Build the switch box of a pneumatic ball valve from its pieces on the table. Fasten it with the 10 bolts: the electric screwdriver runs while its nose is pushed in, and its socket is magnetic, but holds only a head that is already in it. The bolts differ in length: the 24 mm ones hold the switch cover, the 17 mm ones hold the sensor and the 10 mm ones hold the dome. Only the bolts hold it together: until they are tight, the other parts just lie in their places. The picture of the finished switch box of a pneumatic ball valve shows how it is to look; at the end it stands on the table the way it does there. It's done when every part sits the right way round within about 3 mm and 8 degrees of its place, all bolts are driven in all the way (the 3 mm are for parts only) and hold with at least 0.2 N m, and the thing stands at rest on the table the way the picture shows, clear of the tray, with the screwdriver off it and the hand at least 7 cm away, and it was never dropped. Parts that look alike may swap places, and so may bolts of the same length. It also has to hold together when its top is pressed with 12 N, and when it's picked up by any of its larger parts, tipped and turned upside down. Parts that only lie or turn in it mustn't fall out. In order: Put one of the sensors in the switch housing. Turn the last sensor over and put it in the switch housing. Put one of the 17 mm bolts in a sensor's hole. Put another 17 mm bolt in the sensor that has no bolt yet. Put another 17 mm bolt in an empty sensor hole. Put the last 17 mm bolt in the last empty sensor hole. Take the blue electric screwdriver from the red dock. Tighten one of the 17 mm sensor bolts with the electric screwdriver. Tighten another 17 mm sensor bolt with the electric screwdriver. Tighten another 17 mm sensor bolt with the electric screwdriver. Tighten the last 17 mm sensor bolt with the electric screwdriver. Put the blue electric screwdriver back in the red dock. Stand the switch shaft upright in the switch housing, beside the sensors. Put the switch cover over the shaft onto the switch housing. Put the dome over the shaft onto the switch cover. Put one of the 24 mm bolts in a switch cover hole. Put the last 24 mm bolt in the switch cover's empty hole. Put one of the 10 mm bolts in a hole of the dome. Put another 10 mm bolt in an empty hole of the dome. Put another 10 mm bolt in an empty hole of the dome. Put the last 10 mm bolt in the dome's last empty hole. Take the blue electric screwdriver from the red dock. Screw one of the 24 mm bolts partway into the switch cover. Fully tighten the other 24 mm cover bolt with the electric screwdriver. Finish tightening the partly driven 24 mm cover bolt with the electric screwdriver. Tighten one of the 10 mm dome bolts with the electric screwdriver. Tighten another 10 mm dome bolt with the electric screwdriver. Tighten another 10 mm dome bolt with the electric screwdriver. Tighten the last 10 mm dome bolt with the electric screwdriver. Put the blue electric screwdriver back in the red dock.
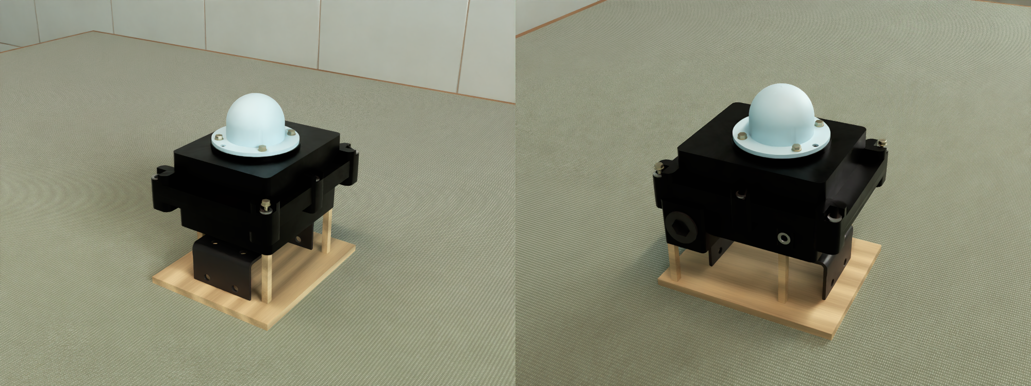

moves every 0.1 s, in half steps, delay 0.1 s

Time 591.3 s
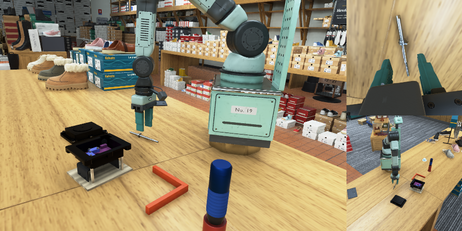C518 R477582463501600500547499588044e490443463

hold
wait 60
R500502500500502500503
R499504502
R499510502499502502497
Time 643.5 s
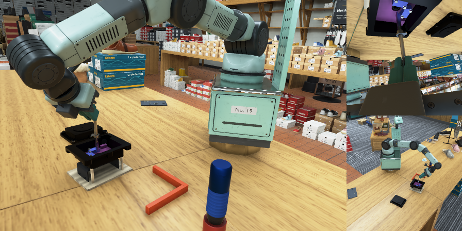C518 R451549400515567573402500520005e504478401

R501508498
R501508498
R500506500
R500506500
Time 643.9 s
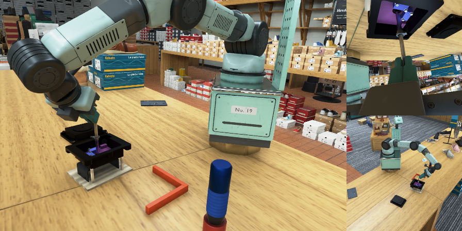C518 R451550400515567573402500520005e503479401

R500506500
hold
R500504500
R500504500
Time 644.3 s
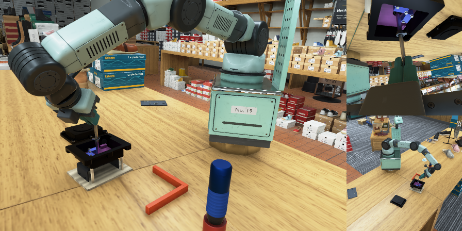C518 R451552400515567573402500520005e503480401

R500504500
hold
hold
hold
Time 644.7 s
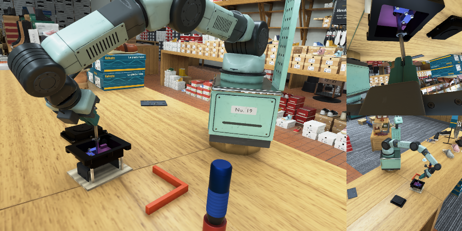C518 R451552400515566573402500520005e503480401

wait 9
R500502503
hold
R500502500
hold
hold
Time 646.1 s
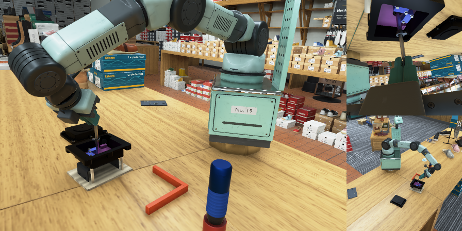C518 R451552401515566573402500520005e503480401

Re478488524
Re478488524
Re478488524
Re478488524
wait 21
R500500500
R502500501
hold
hold
hold
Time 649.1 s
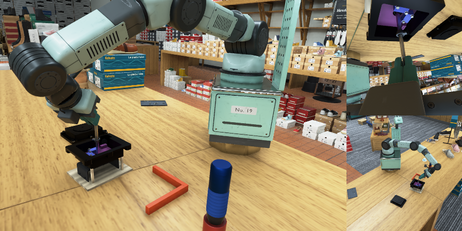C518 R451552401515567573402500520005e503480401

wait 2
R498502499
hold
R500500500
hold
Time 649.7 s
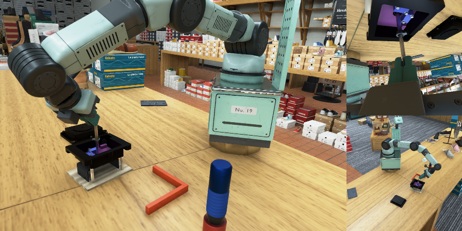C518 R451552400515566573402500520005e503480401

hold
hold
R502500501
hold
hold
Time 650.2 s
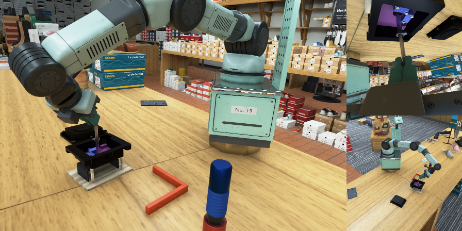C518 R451552401515567573402500520005e503480401

R499500502
hold
R499502502
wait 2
R498502499
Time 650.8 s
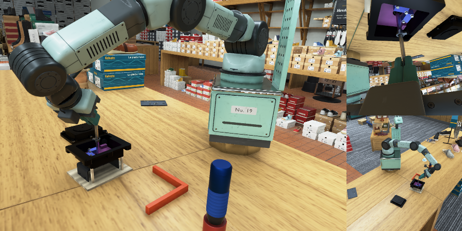C518 R451552401515566573402500520005e503480401

R498500499
hold
R500500500
hold
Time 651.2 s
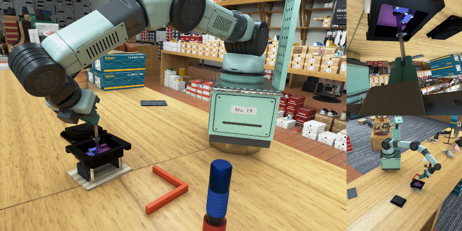C518 R451552401515566573402500520005e503480401

hold
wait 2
Re478490524
hold
R500500500498500499500
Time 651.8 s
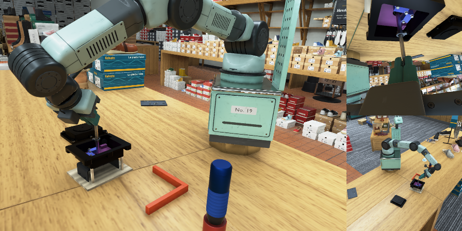C518 R451552401515566573402500520005e502479403

hold
hold
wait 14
R498502499
hold
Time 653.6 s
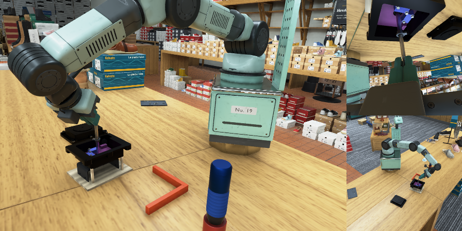C518 R451552401515567573402500520005e500479404

R500500500
hold
R502502501
hold
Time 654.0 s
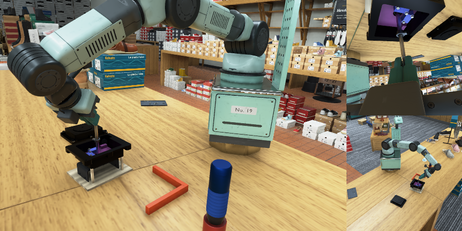C518 R451552401515567573402500520005e500479404

R499500502
hold
hold
R498500499
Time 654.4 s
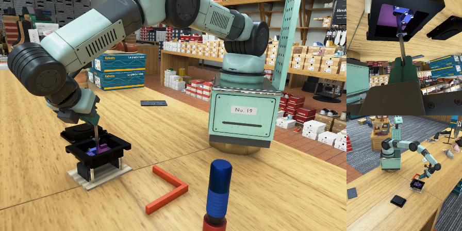C518 R451552401515567573402500520005e500479404

hold
R500502497
hold
R501502498
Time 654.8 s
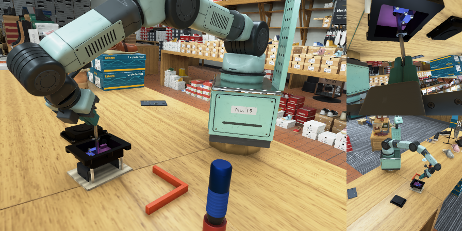C518 R451552400515567573402500520005e500479404

R503500500
hold
R502500501
hold
